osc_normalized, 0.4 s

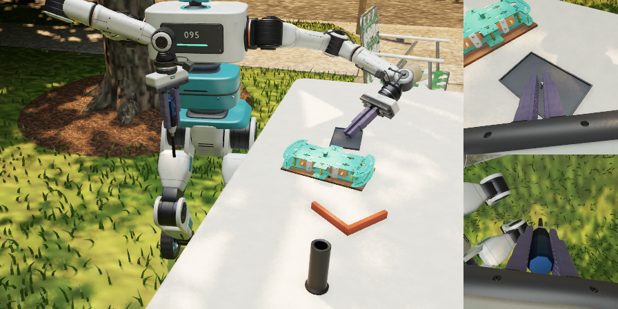R 311 -40 97, 1 2 -100, 84 -55 0, 28. L 161 524 23, 47 -67 -57, -82 -57 0, 9. Base. Camera 1542 328 658, -87 -13 -47, -14 99 -1

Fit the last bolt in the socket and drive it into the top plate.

[0.000, 0.000, 0.000, 0.000, 0.000, 0.000, 0.72, -0.026, 0.032, 0.076, 0.000, 0.000, 0.000, 0.85, 0.000, 0.000, 0.000]
